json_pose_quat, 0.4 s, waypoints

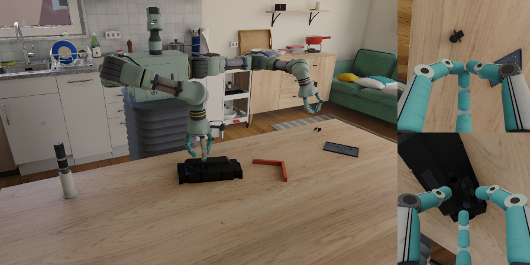R 517 18 109, 4 7 -100, 33 -94 -6, 41, tips 0 -28 147, 25 14 146, -24 14 147. L 353 736 119, 28 28 -92, 62 68 39, 4, tips 0 13 143, 7 -4 141, -7 -4 141. Base. Camera 1381 -378 625, -83 37 -41, 41 91 -1
{"right": {"position": [0.517, 0.018, 0.109], "rotation": [0.032, -0.985, -0.167, -0.025], "gripper": 0.041, "thumb": [0.000, -0.028, 0.147], "index": [0.025, 0.014, 0.146], "middle": [-0.024, 0.014, 0.147]}, "left": {"position": [0.353, 0.736, 0.119], "rotation": [0.079, 0.356, 0.913, 0.184], "gripper": 0.004, "thumb": [0.000, 0.013, 0.143], "index": [0.007, -0.004, 0.141], "middle": [-0.007, -0.004, 0.141]}, "base": [0.000, 0.000, 0.000]}

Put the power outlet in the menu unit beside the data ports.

{"right": {"position": [0.517, 0.017, 0.109], "rotation": [0.032, -0.985, -0.167, -0.024], "index": [0.025, 0.014, 0.147]}, "left": {"position": [0.348, 0.752, 0.118], "rotation": [0.077, 0.355, 0.910, 0.198], "gripper": 0.025, "thumb": [0.000, 0.021, 0.147], "index": [0.018, -0.010, 0.146], "middle": [-0.018, -0.010, 0.146]}}
